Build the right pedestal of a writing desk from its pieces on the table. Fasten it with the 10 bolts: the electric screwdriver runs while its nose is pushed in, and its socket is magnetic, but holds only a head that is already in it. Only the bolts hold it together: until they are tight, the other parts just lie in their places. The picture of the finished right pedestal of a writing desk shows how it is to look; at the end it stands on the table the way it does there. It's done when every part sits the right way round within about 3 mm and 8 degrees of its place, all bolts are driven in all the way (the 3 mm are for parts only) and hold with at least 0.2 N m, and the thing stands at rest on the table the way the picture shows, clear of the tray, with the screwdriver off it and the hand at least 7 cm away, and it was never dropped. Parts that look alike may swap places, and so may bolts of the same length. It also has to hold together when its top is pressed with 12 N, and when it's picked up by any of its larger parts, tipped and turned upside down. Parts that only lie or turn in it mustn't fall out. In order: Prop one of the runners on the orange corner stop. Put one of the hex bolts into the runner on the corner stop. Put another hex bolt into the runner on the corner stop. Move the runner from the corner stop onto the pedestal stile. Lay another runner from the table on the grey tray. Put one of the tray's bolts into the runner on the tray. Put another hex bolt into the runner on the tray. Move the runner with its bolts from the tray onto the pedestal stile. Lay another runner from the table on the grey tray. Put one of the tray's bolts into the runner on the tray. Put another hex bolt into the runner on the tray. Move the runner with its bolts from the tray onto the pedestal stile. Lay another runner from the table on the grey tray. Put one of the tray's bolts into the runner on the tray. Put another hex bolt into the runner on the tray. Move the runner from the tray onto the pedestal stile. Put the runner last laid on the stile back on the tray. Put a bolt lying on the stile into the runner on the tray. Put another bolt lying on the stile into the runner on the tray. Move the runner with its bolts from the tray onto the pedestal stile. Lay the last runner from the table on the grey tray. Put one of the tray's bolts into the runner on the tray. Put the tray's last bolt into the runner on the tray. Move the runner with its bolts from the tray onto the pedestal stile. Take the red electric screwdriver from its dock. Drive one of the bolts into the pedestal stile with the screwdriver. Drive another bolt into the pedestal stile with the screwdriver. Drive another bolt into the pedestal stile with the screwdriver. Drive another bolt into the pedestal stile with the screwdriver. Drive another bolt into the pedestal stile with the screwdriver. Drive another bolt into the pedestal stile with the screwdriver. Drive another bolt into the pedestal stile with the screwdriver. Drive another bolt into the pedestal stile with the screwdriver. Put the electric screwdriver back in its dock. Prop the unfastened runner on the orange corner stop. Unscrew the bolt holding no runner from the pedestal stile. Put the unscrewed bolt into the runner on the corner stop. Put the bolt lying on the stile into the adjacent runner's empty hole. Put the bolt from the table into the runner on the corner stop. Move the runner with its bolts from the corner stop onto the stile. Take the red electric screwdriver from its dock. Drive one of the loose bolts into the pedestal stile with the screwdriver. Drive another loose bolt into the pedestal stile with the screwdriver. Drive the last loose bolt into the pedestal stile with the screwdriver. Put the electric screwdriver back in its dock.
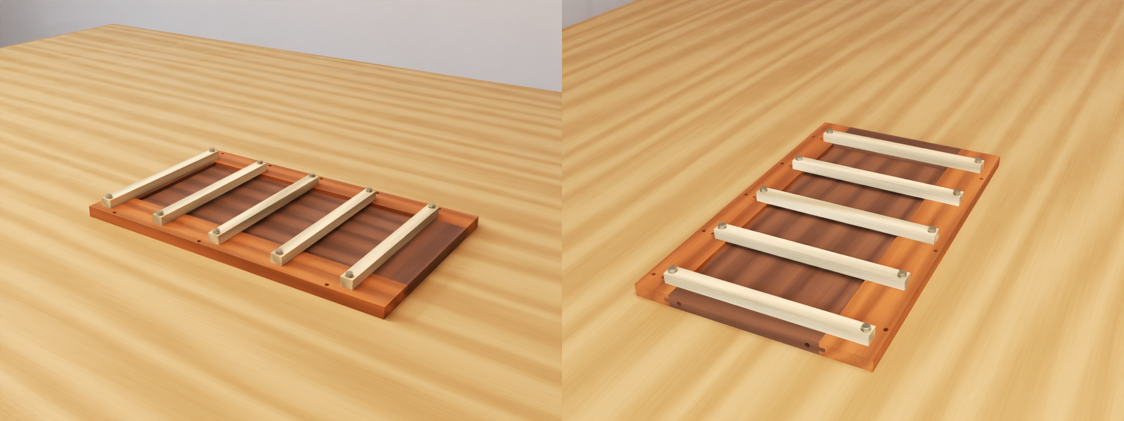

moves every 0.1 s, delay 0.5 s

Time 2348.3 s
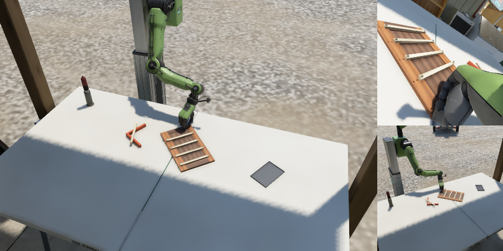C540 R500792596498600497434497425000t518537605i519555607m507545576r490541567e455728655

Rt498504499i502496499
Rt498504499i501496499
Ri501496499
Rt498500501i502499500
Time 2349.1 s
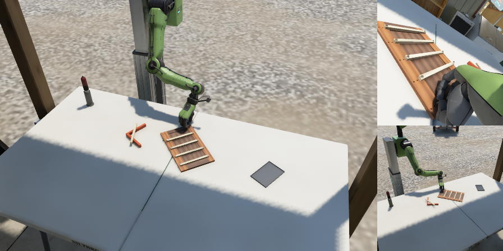C540 R500792596498600497434497425000t513540605i523552607m507545576r490541567e455727655

Rt507497500i494504500
Rt508498500i492503500
Rt506499500i494500500
Rt503501500i498497500
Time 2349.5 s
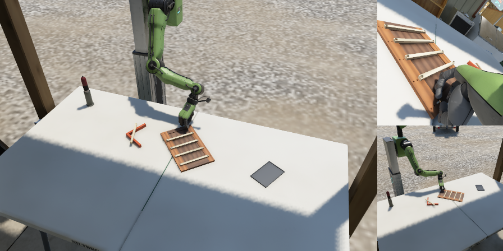C540 R500792596498600497434497425000t509537606i527555607m507545576r490541567e455728655

Rt501504499i500494499
Rt501506499i501493499
Rt500505499
Rt499503499
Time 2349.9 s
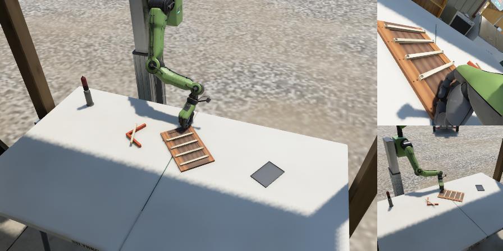C540 R500792596498600497434497425003t517534606i519559607m507545576r490541567e455728655

Rt498503499i501497498
Rt498503499i502497498
Rt497503499i502496498
Rt497503499i502496499
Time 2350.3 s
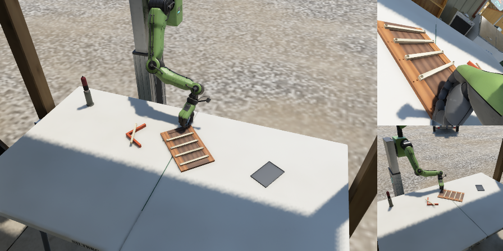C540 R500792596498600497434496425000t518537606i519554608m507545576r490541567e455727655

Rt498504499i502496499
hold
Rt499504500
Rt498499501i502501500
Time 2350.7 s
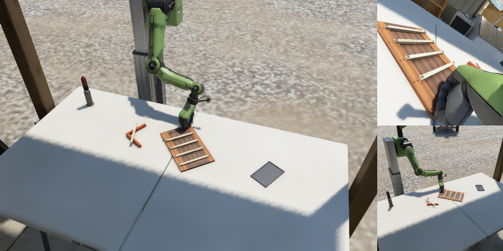C540 R500792596498600497434497425000t516538605i521553607m507545576r490541567e455727655

Rt496496501i504503500
hold
Rt500496500i500504500
Rt505497500i496504500
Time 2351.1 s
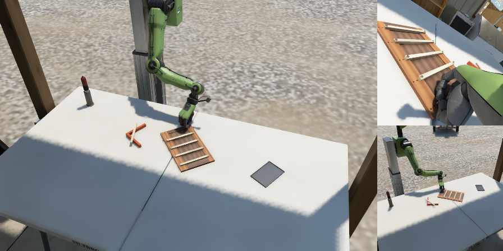C540 R500792596498600497434497425000t513540605i523552607m507545576r490541567e455727655

Rt508497500i493504500
Rt507498500i493502500
Rt504500500i496499500
Rt502503500i499495500
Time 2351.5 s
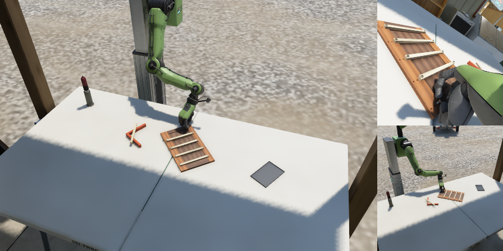C540 R500792596498600497434497425000t509536606i527555607m507545576r490541567e455728655

Rt501505499i501493499
Rt500505499i501494499
Rt499504499
Rt498503499
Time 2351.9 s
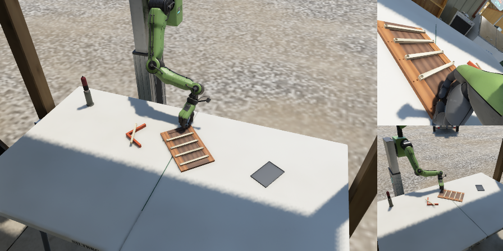C540 R500792596498600497434497425003t518534606i519558607m507545576r490541567e455728655

Rt498503499i501497499
Rt498503499
Rt498503499i502496498
Rt498504499
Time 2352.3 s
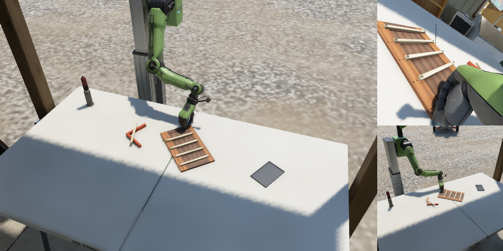C540 R500792596498600497434497425000t518537605i519554608m507545576r490541567e455727655

Ri502496499
Rt499504500
Rt498500501i502499500
Rt496497501i503502500
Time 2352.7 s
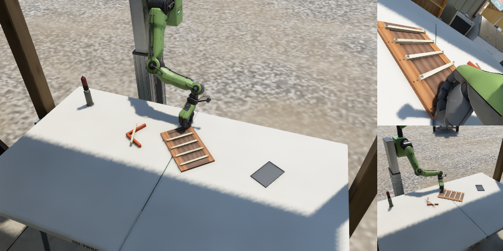C540 R500792596498600497434497425000t515538605i521553608m507545576r490541567e455727655

Rt496496501i504504500
Rt499496500i502504500
Rt503497500i497504500
Rt507497500i493504500
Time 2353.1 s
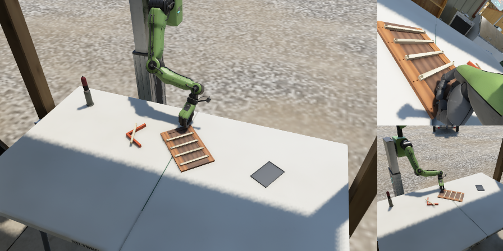C540 R500792596498600497434497425000t512540605i524552608m507545576r490541567e455727655

Rt508498500i493503500
Ri496500500
Rt502502499i498496499
Rt501505499i500494499
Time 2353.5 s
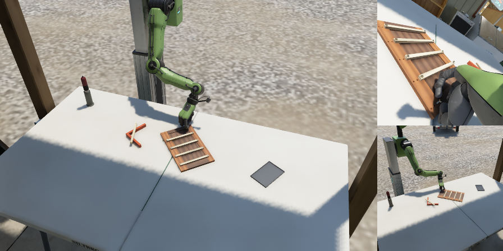C540 R500792596498600497434497425000t511536606i526556608m507545576r490541567e455728655

Rt500506499i500494499
Ri501495499
Rt499503500
Rt498503499
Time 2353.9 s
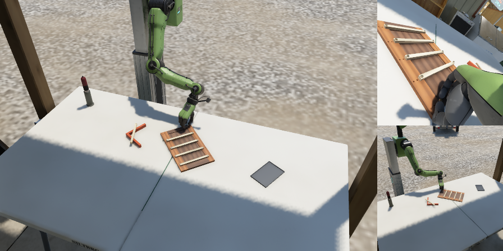C540 R500792596498600497434497425002t518534606i519557608m507545576r490541567e455728655

Ri501496499
Rt498503499i502496499
Rt498503499
Rt498504499i502497498
